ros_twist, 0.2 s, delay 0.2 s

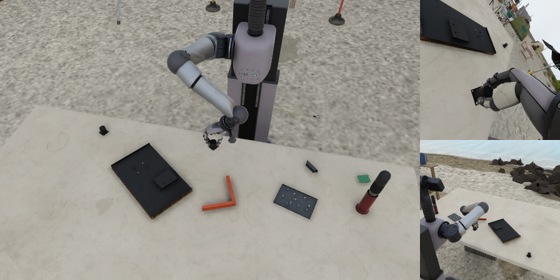R 422 -98 94, -1 0 -100, -6 -100 0, 21, tips 13 22 105, 20 55 106, 6 55 105, -8 36 47. Base. Camera 1278 102 1125, -64 -16 -76, -23 97 -1

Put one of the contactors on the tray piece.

twist: {linear: {x: 0.000, y: 0.000, z: 0.000}, angular: {x: 0.00, y: 0.00, z: 0.00}}
gripper: {position: 0.006}
thumb: {thumb_x: 0.000, thumb_y: 0.000, thumb_z: 0.000}
index: {index_x: 0.000, index_y: 0.000, index_z: 0.000}
middle: {middle_x: 0.000, middle_y: 0.000, middle_z: 0.000}
ring: {ring_x: 0.000, ring_y: 0.000, ring_z: 0.000}
cmd_vel: {linear: {x: 0.018, y: -0.149}, angular: {z: 0.00}}
